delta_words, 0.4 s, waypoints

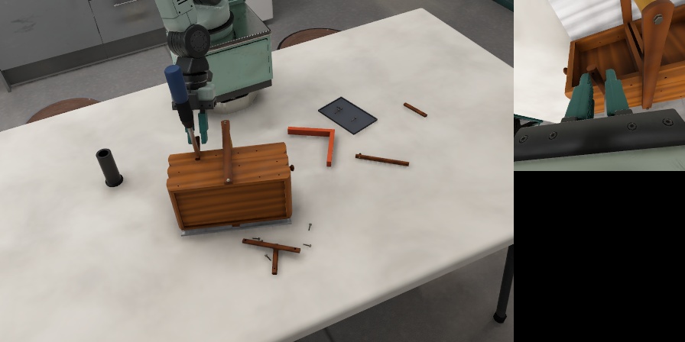R -198 748 874, -3 91 -41, 100 1 -5, 20. Camera 920, -5 70 71, 100 8 0

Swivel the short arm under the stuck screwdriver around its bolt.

R right 1 tipaway 0 close 1
